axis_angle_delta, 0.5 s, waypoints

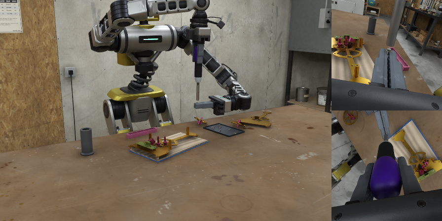R 458 31 304, -3 -2 -100, 98 -17 -3, 34. L 454 38 120, -17 -99 0, -99 17 0, 2. Base. Camera 1568 -702 450, -85 46 -25, 47 88 -1

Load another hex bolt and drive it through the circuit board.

right position: -0.2 0.1 0.1; rotation: -0.01 -0.02 -1.00 23.1; gripper: 0.0
left position: 0.1 0.0 -1.0; rotation: 0.87 0.35 -0.34 0.5; gripper: 0.0
base: 0.0 0.0 0.0
